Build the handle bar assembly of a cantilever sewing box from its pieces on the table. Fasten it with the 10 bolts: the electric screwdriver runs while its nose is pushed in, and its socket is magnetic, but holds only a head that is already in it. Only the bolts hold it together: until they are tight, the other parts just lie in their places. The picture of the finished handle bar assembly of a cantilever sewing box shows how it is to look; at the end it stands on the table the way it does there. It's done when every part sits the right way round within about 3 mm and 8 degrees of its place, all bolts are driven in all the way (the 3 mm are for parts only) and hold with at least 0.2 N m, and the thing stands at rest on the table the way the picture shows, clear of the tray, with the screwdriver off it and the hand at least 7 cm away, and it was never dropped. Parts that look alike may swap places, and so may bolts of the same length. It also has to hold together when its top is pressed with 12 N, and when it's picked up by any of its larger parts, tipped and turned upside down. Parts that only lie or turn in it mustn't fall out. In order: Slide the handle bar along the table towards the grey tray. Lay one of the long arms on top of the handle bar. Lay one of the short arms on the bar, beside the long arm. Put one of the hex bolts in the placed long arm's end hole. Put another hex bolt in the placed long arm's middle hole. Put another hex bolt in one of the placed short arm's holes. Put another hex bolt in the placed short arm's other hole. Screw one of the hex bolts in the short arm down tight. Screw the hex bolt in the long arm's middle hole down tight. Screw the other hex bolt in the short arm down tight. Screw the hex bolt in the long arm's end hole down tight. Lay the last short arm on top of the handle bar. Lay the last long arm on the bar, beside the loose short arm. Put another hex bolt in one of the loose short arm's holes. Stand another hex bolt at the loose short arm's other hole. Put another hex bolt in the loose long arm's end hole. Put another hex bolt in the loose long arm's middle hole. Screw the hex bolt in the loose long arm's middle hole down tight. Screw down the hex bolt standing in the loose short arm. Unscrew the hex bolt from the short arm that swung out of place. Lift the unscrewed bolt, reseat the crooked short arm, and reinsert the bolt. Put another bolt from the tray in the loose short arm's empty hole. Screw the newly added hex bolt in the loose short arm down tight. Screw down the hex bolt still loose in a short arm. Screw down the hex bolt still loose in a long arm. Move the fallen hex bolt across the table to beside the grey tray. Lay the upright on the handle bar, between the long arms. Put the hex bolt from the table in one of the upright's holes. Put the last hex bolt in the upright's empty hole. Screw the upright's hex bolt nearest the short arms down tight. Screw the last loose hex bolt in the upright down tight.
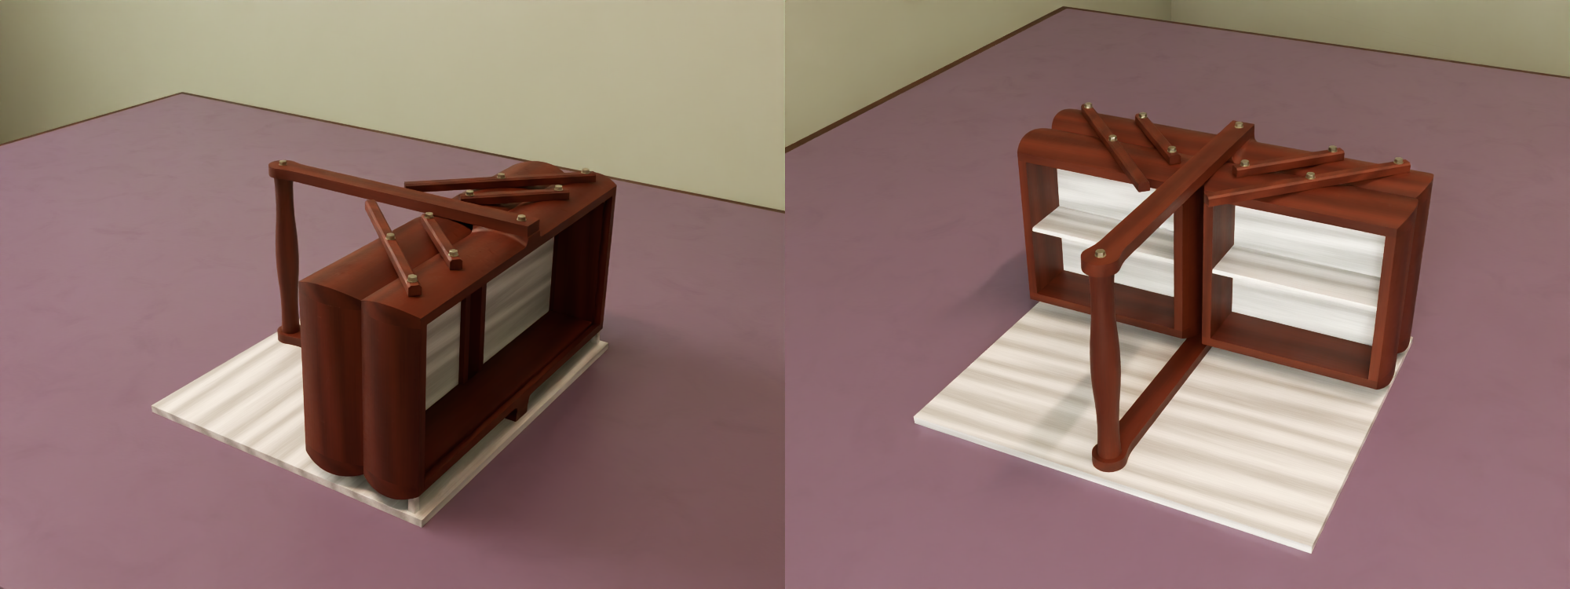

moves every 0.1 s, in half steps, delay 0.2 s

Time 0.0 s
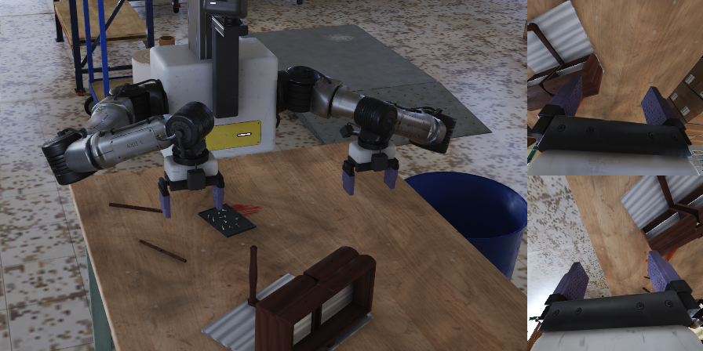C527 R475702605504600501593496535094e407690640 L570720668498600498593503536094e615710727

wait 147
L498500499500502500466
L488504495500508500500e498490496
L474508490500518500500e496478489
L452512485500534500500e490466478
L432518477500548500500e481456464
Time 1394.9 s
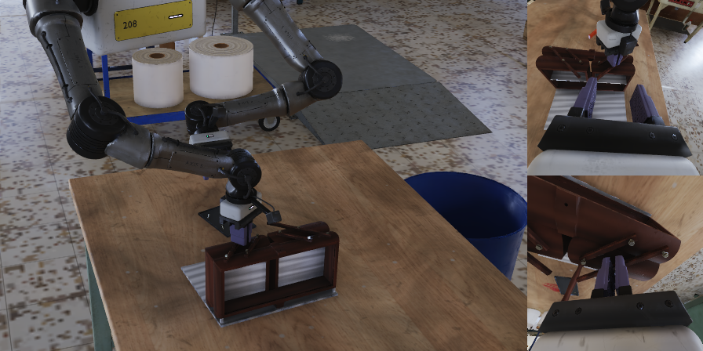C527 R495748648498600497457496410006e423668630 L482723687535537414407500463054e543687750

R499504504502442501500
R499504504502440501500
R499504504500444500500
R497506503500464500500 L500500500
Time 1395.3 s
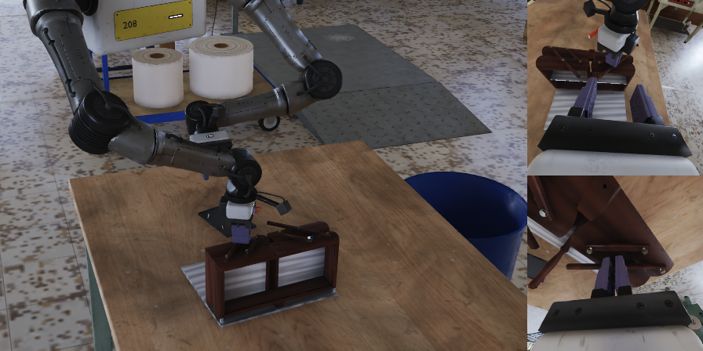C527 R495748648499600496499496400006e425664630 L482723687535537414407500463054e543686750

R499506502500490500500
R497506497500540500500
R497506495500588500500
R495506493500614500500
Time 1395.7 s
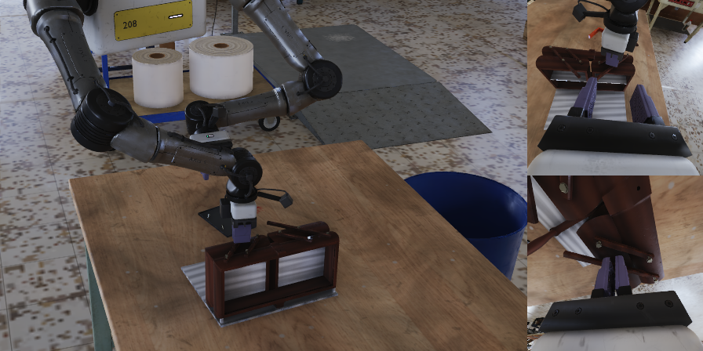C527 R496748649500600496516496401006e425664630 L482723687535537414407500463054e544686750

R495506493500618500500
R492506493500618500500e483524507
R490506494500620500500
R488506495500618500500
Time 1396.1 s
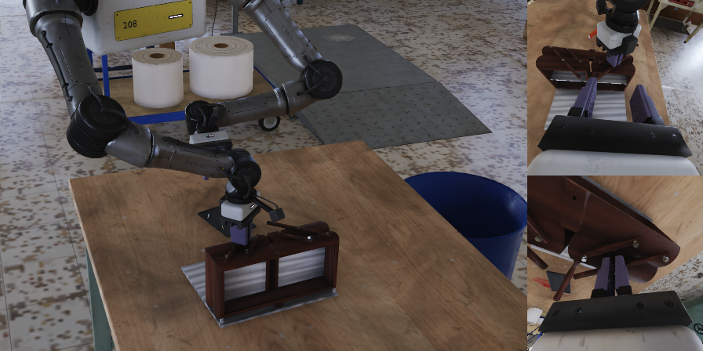C527 R494748648498600498430497429006e422670631 L482723687535537414407500463054e544687750

R490504496500618503500
R490504499500618503500
R489504501499620502500
R489504504500620500500
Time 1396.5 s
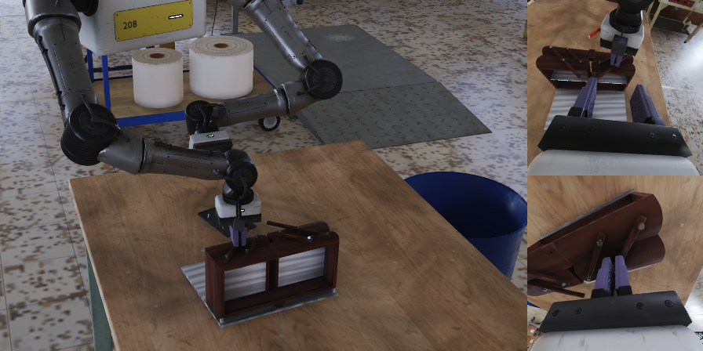C527 R493748649496600501400496497006e417676633 L482723687535537414407500463054e544687750

R490504505500618500500e481530521
R491504508500618500500
R492504509500618503500
R495504509502618501500
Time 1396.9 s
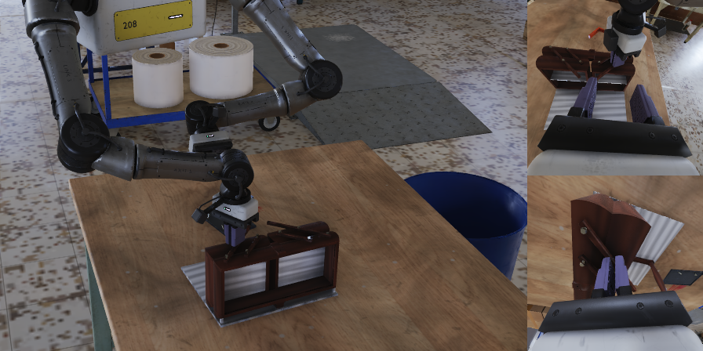C527 R492748651499600504443497582006e413683638 L482723687535537414407500463054e544686750

R496504507502620501500
R498504509500620500500
R501504508499620502500e497532540
R502506507500618503500
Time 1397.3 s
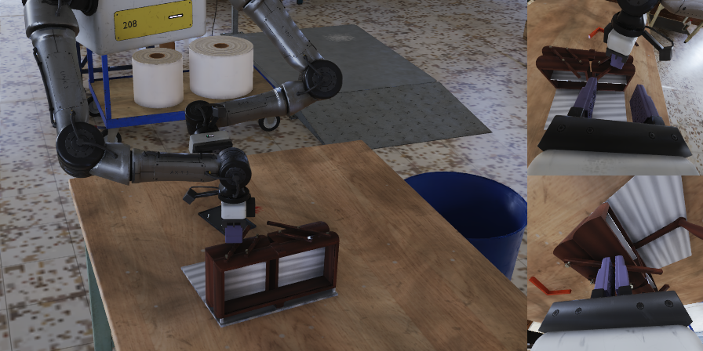C527 R494748652503600504528495596006e411690646 L482723687535537414407500463054e544686750

R503506505502618501500
R505506504500620500500
R506506502500620500500
R506504500500618500500e510524552
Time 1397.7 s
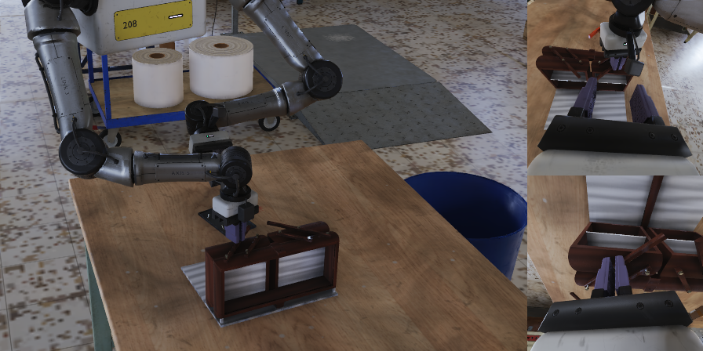C527 R495748652505600501592495540006e411697656 L482723687535537414407500463054e544686750

R504504498500614500500
R501504498502576501500
hold
R496504499500506500500
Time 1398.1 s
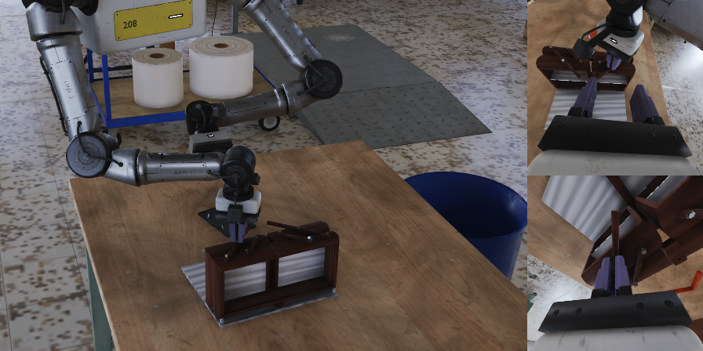C527 R496748651504600498594495466006e414701666 L482723687535537414407500463054e544686750

hold
hold
hold
R497502500
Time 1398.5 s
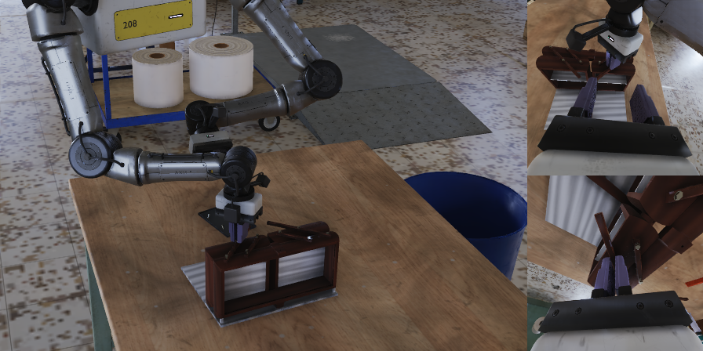C527 R496748650505600498593495464006e414701666 L482723687535537414407500463054e544686750

R497500500
R498498499
hold
R498496499
R500494500
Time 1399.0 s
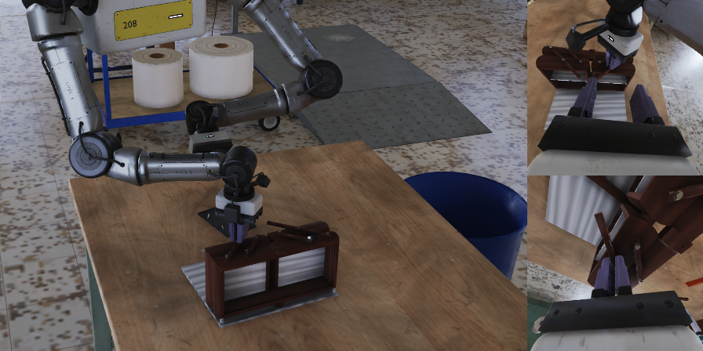C527 R496748650505600498593495464006e414701666 L482723687535537414407500463054e544686750

hold
hold
hold
hold
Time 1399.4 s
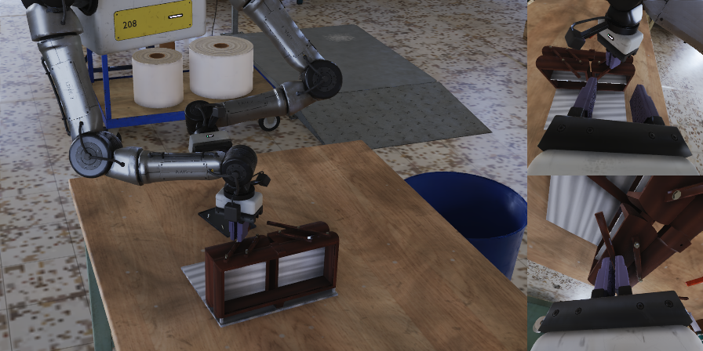C527 R496747650504600498593495464006e414701666 L482723687535537414407500463054e544686750

hold
R497502500
hold
R498504499
R500504500
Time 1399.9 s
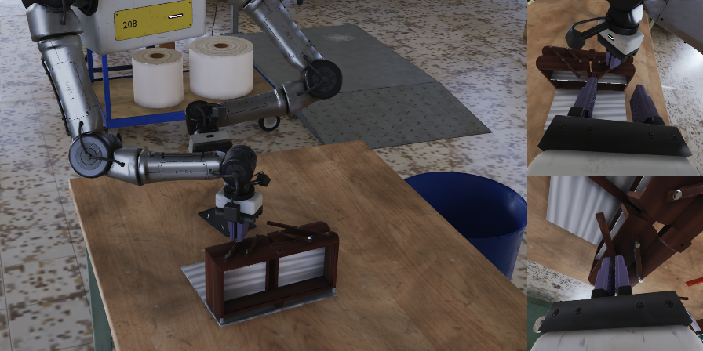C527 R496747650504600498593495464006e414701666 L482723687535537414407500463054e544686750

R500504500
hold
hold
R498506499
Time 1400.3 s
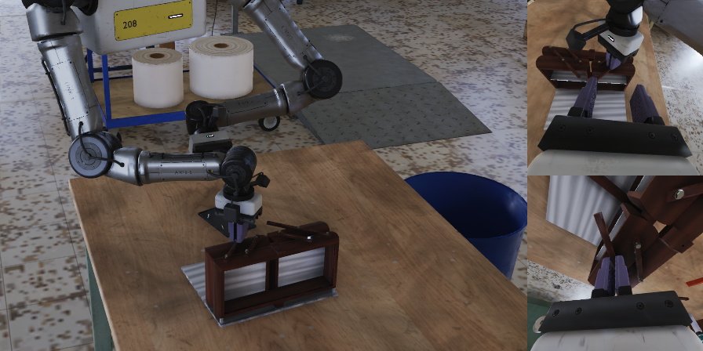C527 R496747650504600498593495464006e414701666 L482723687535537414407500463054e544686750

hold
hold
hold
hold
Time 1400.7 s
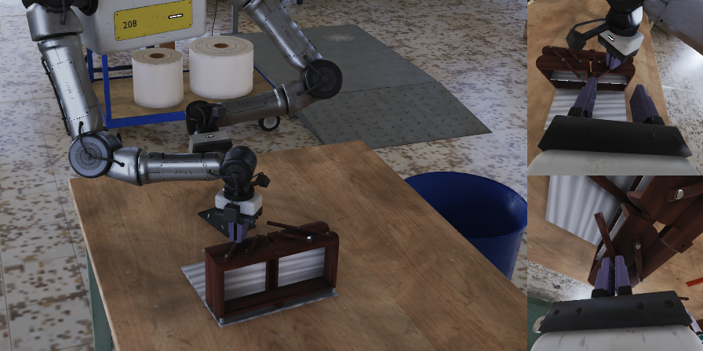C527 R496747650504600498593495464006e414701666 L482723687535537414407500463054e544686750

hold
hold
R496506499499476502500
R493506499499440502500
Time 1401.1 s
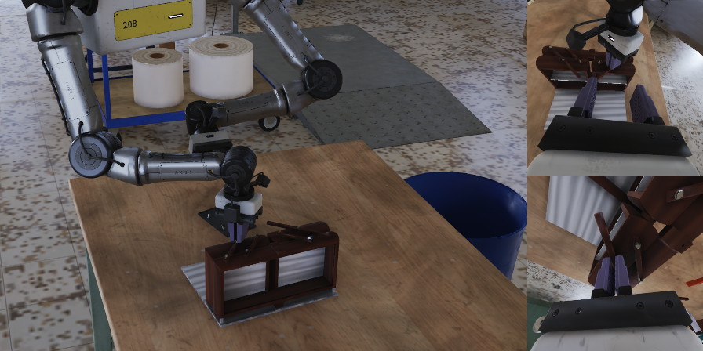C527 R496747650504600498593495464006e414701666 L482723687535537414407500463054e544686750

R490506499500418500500e487484457
R490506499500412500500
R491506498502410501500
R490506496500410503500
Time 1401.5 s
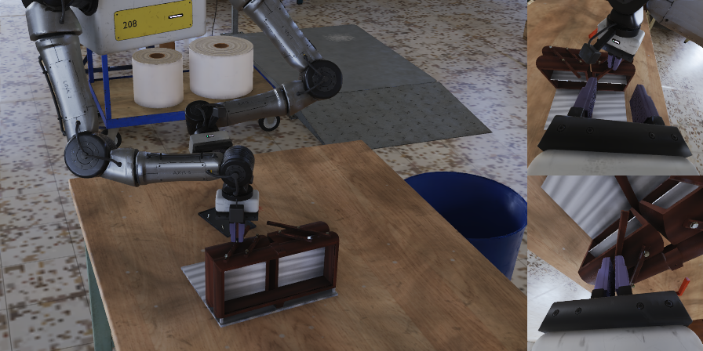C527 R495747651505600500597495525006e412698659 L482723687535537414407500463054e544686750

R491506495499408502500
R491506495500410500500
R493506496502434501500
R496506499500468503500
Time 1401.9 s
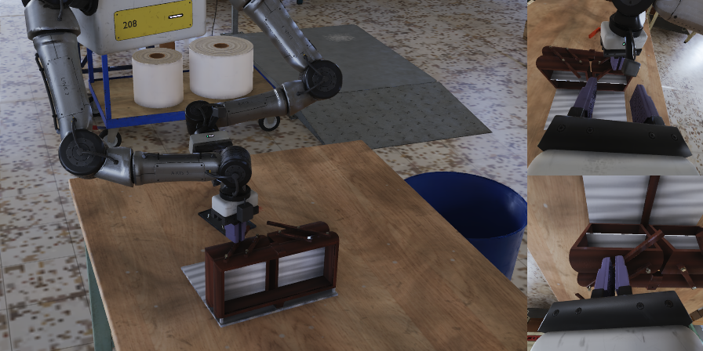C527 R494747652504600503567495574006e410694651 L482723687535537414407500463054e544686750

hold
hold
R497506500500500500500
hold
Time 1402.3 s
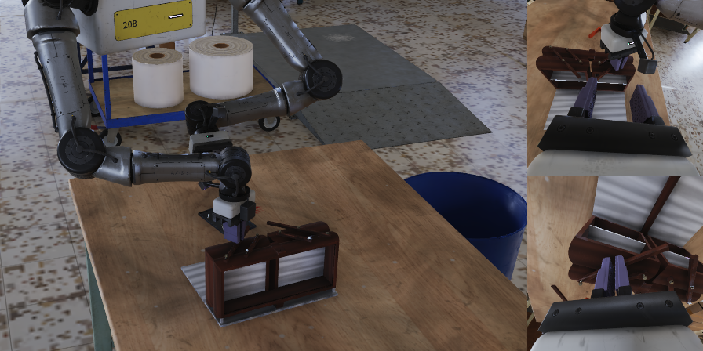C527 R494747652503600503556496583006e411693649 L482723687535537414407500463054e544686750

hold
R496506499500490500500
R495506496500456500500e501484477
R495506493500424503500
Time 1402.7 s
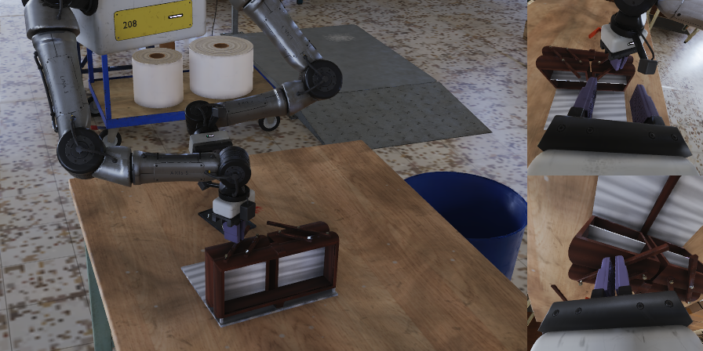C527 R494747652504600503550495587006e410693649 L482723687535537414407500463054e544686750

R497506492500412503500
R498506493499410502500
R498506493500410500500
R498506493500410500500
